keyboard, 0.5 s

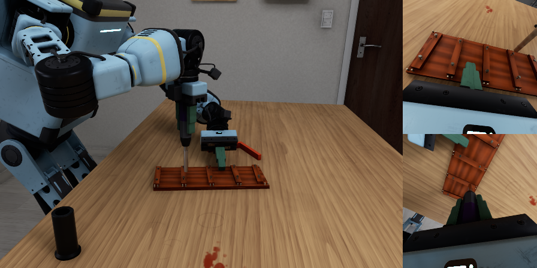R -37 266 837, 0 100 0, 66 0 -75, 30. L 64 408 912, 6 50 -86, -100 1 -7, 0. Base. Camera 431, 0 32 95, 100 -1 0

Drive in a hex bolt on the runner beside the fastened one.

R> a4 f7 s5 x30
